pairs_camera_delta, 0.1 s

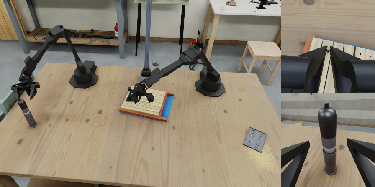R -664 34 1227, 24 81 -53, -97 17 -19, 60. L -82 42 1366, -61 52 59, 13 -68 73, 6. Camera 1005, 0 -75 -66

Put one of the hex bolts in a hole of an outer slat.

R: rotation rx=+0.0 ry=-0.1 rz=-0.1 | L: position x=-2 y=+2 z=+2 grip=-4
